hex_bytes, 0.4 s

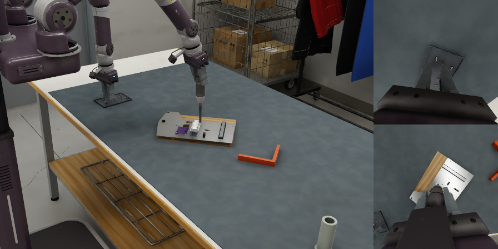R 70 636 1646, 26 95 17, 55 0 -83, 39. L -330 808 1867, 3 100 4, -75 0 66, 24. Base. Camera 845, 1 45 89, 100 -2 0

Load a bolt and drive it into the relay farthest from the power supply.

80B81B7FB800800800B13800800800800800800BF6800800800
